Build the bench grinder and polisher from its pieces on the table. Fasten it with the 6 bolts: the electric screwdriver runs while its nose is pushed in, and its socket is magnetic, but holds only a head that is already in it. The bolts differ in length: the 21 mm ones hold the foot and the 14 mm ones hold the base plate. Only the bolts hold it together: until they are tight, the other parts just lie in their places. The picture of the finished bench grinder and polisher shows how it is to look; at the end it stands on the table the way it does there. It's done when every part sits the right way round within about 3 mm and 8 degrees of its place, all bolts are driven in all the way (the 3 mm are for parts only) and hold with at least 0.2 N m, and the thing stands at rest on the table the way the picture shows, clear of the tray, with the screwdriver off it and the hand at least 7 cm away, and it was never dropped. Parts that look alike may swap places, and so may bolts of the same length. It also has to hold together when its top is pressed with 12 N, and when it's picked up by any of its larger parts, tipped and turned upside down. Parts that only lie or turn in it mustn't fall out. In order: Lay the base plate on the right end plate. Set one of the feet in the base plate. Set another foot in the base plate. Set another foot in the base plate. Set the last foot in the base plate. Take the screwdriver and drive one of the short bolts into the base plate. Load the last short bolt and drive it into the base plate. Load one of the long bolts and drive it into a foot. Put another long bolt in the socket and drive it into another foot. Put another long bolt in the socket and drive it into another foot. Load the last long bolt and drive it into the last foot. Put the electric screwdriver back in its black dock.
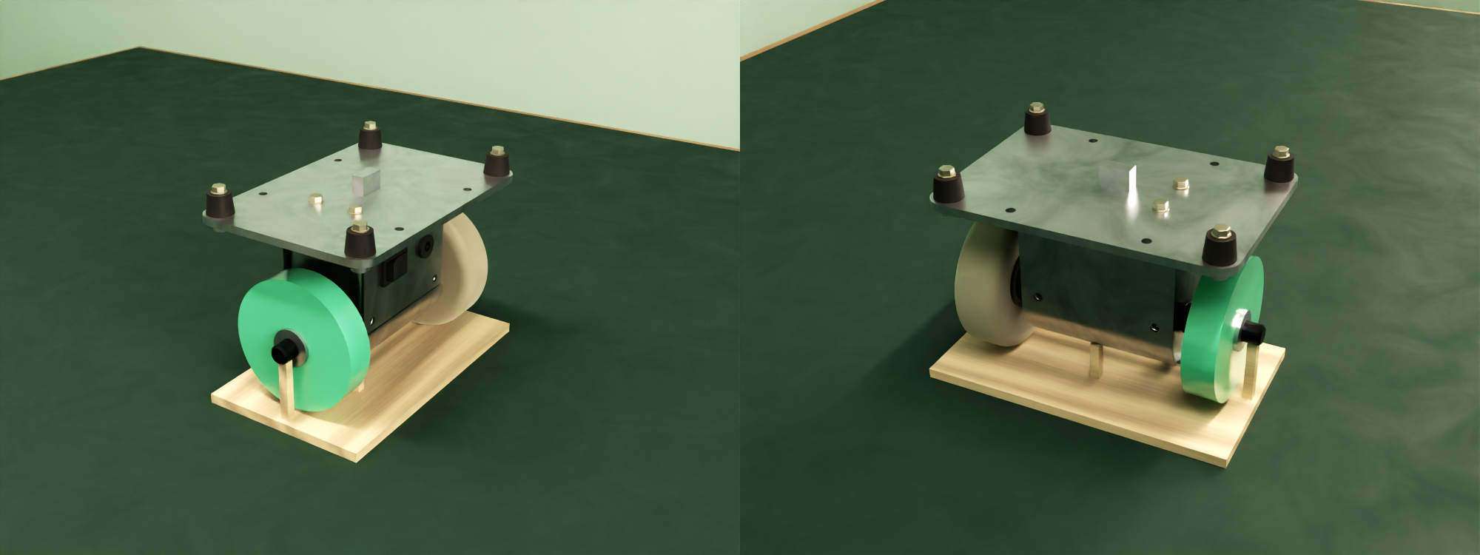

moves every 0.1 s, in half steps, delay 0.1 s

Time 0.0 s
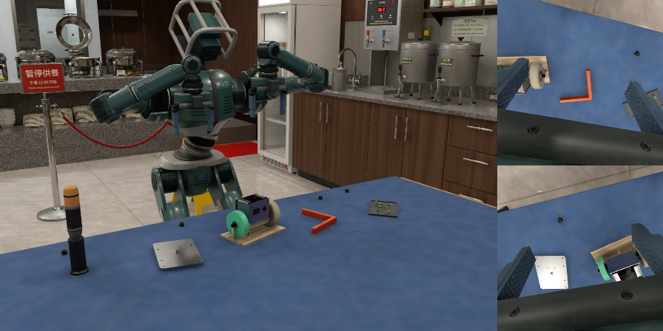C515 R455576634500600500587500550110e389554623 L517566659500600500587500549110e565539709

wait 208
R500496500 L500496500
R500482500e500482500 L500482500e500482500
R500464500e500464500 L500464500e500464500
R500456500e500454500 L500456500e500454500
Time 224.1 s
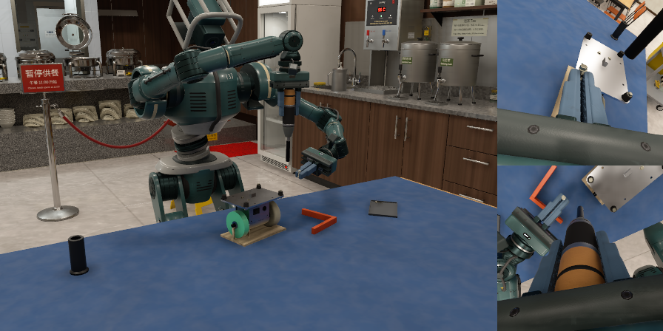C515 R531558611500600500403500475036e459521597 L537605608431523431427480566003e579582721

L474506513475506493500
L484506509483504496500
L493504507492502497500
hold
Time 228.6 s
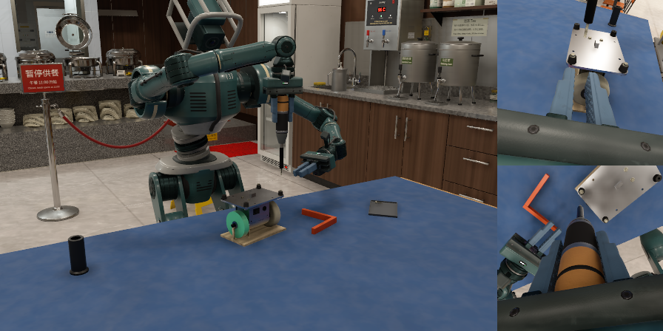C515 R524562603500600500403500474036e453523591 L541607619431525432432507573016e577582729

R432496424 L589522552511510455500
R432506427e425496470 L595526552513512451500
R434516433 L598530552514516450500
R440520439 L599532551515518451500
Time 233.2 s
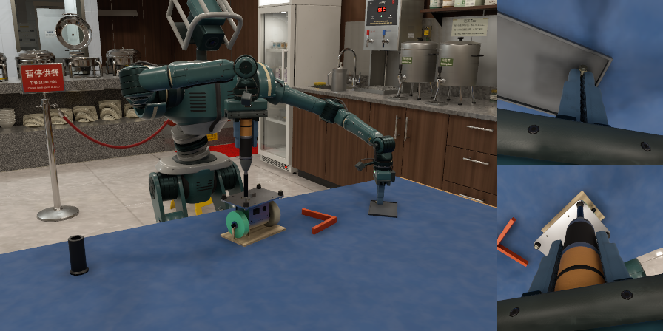C515 R498575574500600500403500475036e424530578 L620648661500600500514500599003e583572724

hold
L500502500499500501504
R500500500
R500506500 L500502500500500500500
R499510501
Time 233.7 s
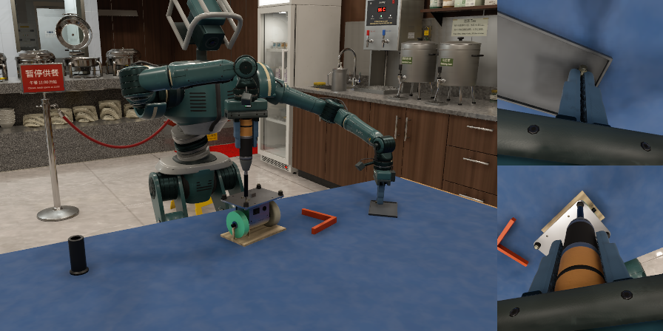C515 R498575574500600500403500474036e424530578 L620648661500600500514501599003e583572724

R499510501
R500510500
R500512500
R500512500
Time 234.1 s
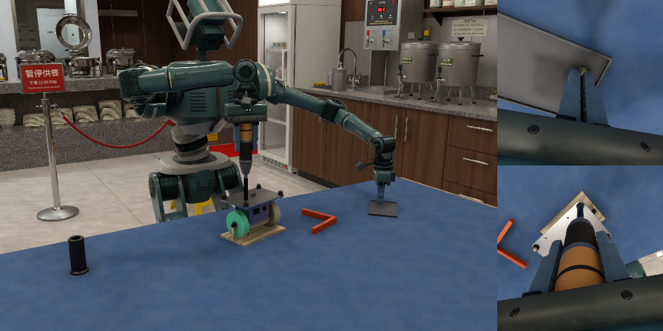C515 R498577574500600500403500475036e424531577 L620648661500600500514500599003e583572724

R500514500
R500510500
hold
R500508500
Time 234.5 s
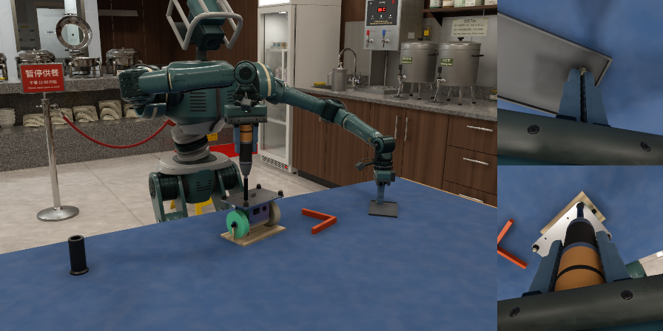C515 R498578574500600500403500475036e424532577 L620648661500600500514500599003e583572724

R500510500
hold
R500510500
hold
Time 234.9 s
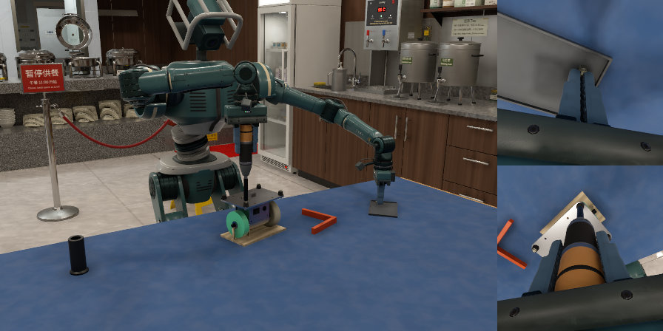C515 R498579574500600500403500474036e424532577 L620648661500600500514500599003e583572724

R500510500
hold
hold
hold
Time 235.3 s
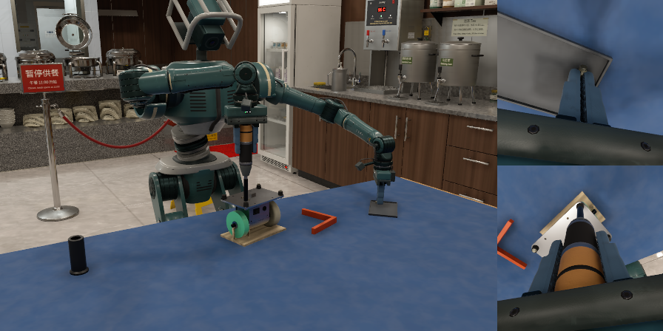C515 R498579574500600500403500474036e424532577 L620648661500600500514500599003e583572724

hold
hold
hold
R499510499
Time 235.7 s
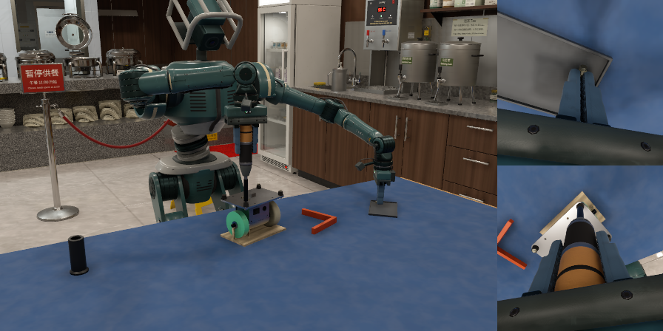C515 R498579574500600500403500474036e424532577 L620648661500600500514500599003e583572724

hold
R500510500
R500510500
hold
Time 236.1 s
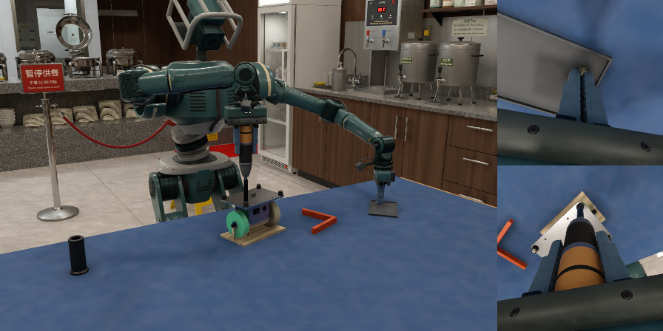C515 R498579574500600500403500474036e424532577 L620648661500600500514500599003e583572724

R501510499
hold
R500512500
hold
